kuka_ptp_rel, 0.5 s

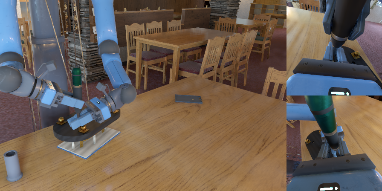R joints 12 12 92 63 -100 102, 526 -107 216, 11 87 -48, 99 -14 -2, 30. L joints -16 21 59 74 -72 85, 524 -128 139, -2 -95 -30, -100 1 2, 14. Torso joints 724. Base. Camera 1291 -404 573, -74 55 -38, 58 81 3

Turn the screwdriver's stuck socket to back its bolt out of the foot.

R: PTP_REL {A1 0.26, A2 0.80, A3 -1.83, A4 0.65, A5 0.06, A6 0.37}
R: GRIP(0.0)
L: PTP_REL {A1 -0.44, A2 -1.83, A3 3.36, A4 -1.11, A5 2.60, A6 3.24}
L: GRIP(0.0)
